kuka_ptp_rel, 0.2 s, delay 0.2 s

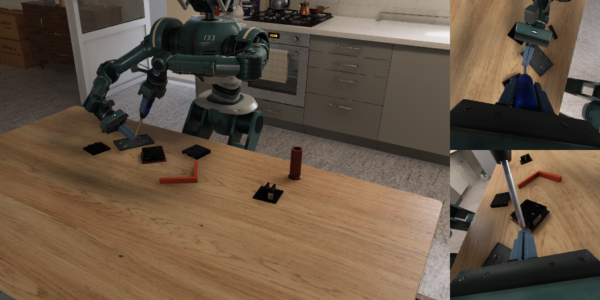R joints 41 49 -57 95 -66 64 -73, 418 -109 824, -14 82 -55, 99 12 -7, 2. L joints 96 29 -93 106 -77 61 -6, 417 -22 968, 0 -47 -88, -99 -14 8, 35. Torso joints 353. Base. Camera 1525 1064 1551, -74 -49 -45, -55 83 0

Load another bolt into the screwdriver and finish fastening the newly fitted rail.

R: PTP_REL {A1 0.02, A2 -0.01, A3 -0.02, A4 0.03, A5 -0.04, A6 -0.02, A7 0.06}
R: GRIP(0.0)
L: PTP_REL {A1 -0.99, A2 0.12, A3 0.74, A4 -0.02, A5 -0.54, A6 0.17, A7 -8.54}
L: GRIP(0.0)
